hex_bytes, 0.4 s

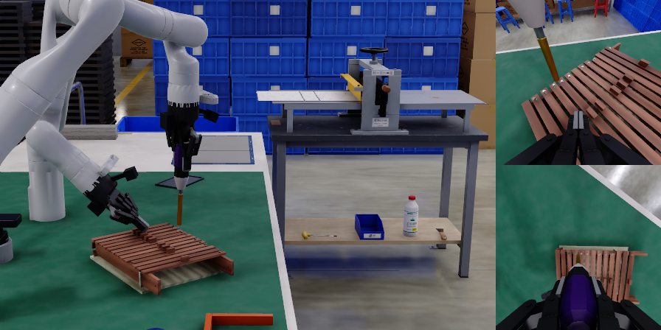R -157 431 1771, -4 100 7, 59 8 -80, 34. L -261 582 1742, 72 70 1, -7 9 -99, 0. Camera 669, 0 24 97, 100 0 0

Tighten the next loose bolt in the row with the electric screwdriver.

800800800800800800B89800800800800800800FF7
